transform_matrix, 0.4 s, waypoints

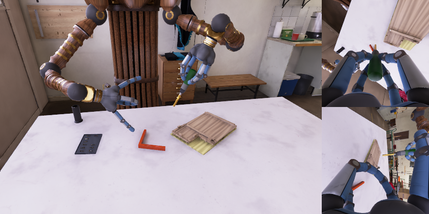R 599 -52 175, -13 93 -36, 80 31 52, 0, tips 0 -7 162, 133 0 167, 0 6 162, -133 0 168. L 612 206 294, -1 -44 -90, -3 90 -44, 30, tips 0 26 178, 26 1 178, 0 -24 178, -24 1 178. Base. Camera 1467 -108 629, -86 18 -48, 19 98 1
right matrix: -0.591 0.797 -0.127 0.599 0.219 0.310 0.925 -0.052 0.777 0.519 -0.357 0.175; gripper: 0.000; thumb: 0.000 -0.007 0.162; index: 0.133 0.000 0.167; middle: 0.000 0.006 0.162; ring: -0.133 0.000 0.168
left matrix: -0.999 -0.034 -0.013 0.612 -0.025 0.898 -0.440 0.206 0.026 -0.439 -0.898 0.294; gripper: 0.030; thumb: 0.000 0.026 0.178; index: 0.026 0.001 0.178; middle: 0.000 -0.024 0.178; ring: -0.024 0.001 0.178
base: 0.000 0.000 0.000

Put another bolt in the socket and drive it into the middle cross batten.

right matrix: -0.145 0.988 -0.048 0.593 0.041 0.054 0.998 -0.011 0.989 0.143 -0.048 0.194; thumb: 0.000 -0.005 0.161; middle: 0.000 0.005 0.161
left matrix: -0.999 -0.029 -0.029 0.604 -0.018 0.944 -0.329 0.113 0.037 -0.328 -0.944 0.350; gripper: 0.015; thumb: 0.004 -0.003 0.159; index: -0.017 0.004 0.148; middle: -0.002 0.014 0.152; ring: 0.006 -0.002 0.160
